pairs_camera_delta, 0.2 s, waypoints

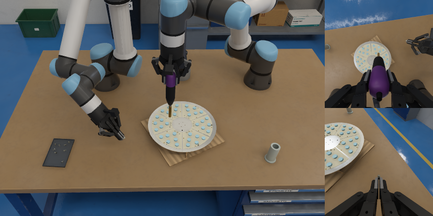R -177 109 1181, 60 73 32, -42 63 -65, 2. L 30 -104 1014, -1 71 71, -99 -9 8, 35. Camera 1034, 0 -71 -70

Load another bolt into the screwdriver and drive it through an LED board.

R: position x=+90 y=-21 z=-21 rotation rx=-2.5 ry=-8.2 rz=-30.7 grip=-2 | L: position x=-4 y=+13 z=+1 rotation rx=-0.1 ry=-0.1 rz=+0.2 grip=-10
